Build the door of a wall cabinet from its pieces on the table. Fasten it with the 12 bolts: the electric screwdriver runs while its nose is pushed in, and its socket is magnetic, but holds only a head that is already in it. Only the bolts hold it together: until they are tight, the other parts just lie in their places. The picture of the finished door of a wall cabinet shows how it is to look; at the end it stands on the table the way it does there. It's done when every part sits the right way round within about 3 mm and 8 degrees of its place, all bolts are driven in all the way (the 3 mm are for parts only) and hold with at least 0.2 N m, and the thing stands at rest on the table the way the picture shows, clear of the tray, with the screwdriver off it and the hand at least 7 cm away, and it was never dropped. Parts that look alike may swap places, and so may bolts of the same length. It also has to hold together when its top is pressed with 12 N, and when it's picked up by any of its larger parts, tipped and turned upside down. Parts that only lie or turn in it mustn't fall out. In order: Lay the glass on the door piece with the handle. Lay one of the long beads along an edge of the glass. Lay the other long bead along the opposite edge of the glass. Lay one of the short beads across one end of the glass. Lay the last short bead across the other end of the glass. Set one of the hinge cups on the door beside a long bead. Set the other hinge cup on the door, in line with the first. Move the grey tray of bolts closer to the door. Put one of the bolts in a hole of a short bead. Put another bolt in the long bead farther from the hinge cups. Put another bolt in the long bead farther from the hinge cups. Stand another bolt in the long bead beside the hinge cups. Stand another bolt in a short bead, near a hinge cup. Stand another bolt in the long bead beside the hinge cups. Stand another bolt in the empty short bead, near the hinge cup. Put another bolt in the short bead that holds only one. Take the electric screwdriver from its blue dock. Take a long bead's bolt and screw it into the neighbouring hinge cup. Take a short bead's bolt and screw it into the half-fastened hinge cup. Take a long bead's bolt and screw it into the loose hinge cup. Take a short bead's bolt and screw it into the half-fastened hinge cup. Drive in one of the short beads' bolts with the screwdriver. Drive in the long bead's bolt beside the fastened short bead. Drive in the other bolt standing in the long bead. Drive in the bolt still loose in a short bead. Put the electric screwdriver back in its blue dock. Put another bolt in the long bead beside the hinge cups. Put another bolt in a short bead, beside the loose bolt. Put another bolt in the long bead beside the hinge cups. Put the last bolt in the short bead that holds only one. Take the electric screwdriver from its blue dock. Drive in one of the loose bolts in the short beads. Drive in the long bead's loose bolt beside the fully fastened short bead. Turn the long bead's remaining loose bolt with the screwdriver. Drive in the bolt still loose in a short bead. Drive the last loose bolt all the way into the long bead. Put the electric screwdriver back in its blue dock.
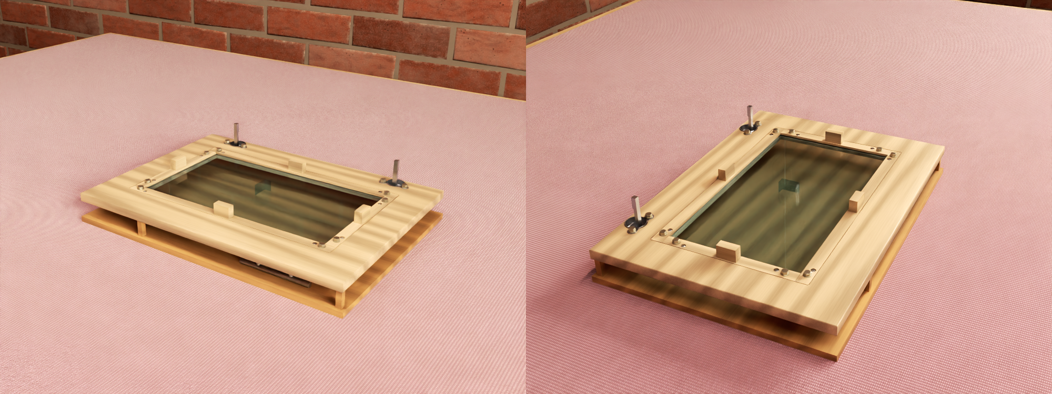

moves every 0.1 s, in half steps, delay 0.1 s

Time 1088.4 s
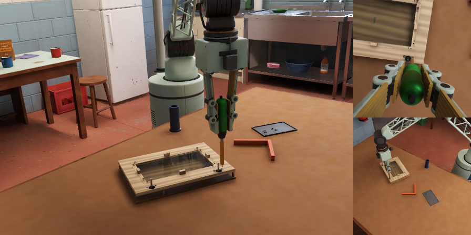C520 R528596495501600502593498536031e516466602

R499502502
hold
hold
hold
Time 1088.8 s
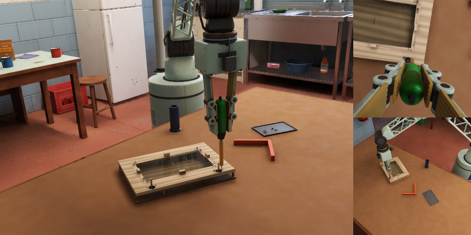C520 R528597495501600503593498536031e515466602

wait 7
R500500500
R500502500
hold
R501500502
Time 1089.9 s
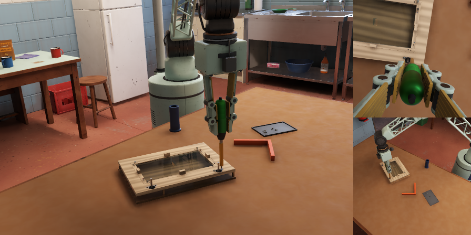C520 R528598495501600503593498536031e515466602

R500502500
R500504500
hold
hold
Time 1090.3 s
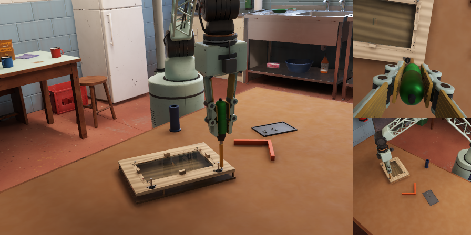C520 R528598495501600503593498536031e515466602

hold
hold
hold
hold
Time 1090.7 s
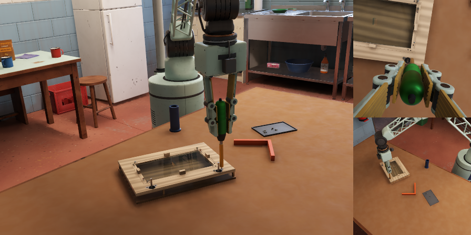C520 R528598496501600502593498536031e515466602

hold
hold
hold
hold
